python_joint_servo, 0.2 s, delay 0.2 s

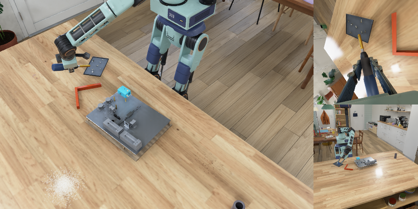R joints -23 78 -47 63 16 62 17, 613 -139 862, -17 -53 -83, 33 76 -55, 29. Torso joints 426. Base. Camera 1014 911 1765, -45 -48 -75, -72 69 0
arm.servo_j([-0.409, 1.358, -0.819, 1.099, 0.283, 1.078, 0.295])
arm.gripper.move(0.029)
torso.move(0.426)
base.move(0.000, 0.000, 0.000)

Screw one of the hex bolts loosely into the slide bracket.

arm.servo_j([-0.388, 1.416, -0.817, 1.059, 0.287, 1.059, 0.340])
arm.gripper.move(0.001)
